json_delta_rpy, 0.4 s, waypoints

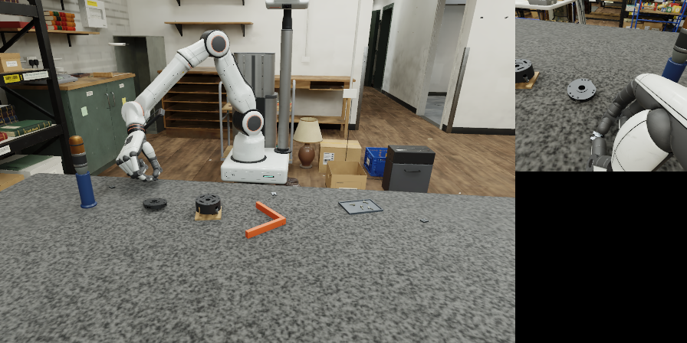R 492 -277 28, 13 50 -86, 98 -19 4, 0, tips 25 50 155, 26 79 157, 9 64 89, -14 61 79, -31 60 72. Base. Camera 1521 212 487, -92 -11 -36, -12 99 1

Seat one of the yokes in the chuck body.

{"arm": {"position": {"x": 72.2, "y": 73.2, "z": 26.8}, "rotation": {"roll": -13.1, "pitch": 2.2, "yaw": 21.5}, "thumb": {"thumb_x": 0.5, "thumb_y": 7.0, "thumb_z": -3.1}, "index": {"index_x": 1.1, "index_y": -6.2, "index_z": -3.3}, "middle": {"middle_x": 0.0, "middle_y": -0.2, "middle_z": -0.1}, "ring": {"ring_x": -0.2, "ring_y": 0.4, "ring_z": -0.4}, "little": {"little_x": 0.6, "little_y": 0.0, "little_z": 0.0}}, "base": {"forward": 0.1, "left": -0.1, "turn_left": 0.0}}
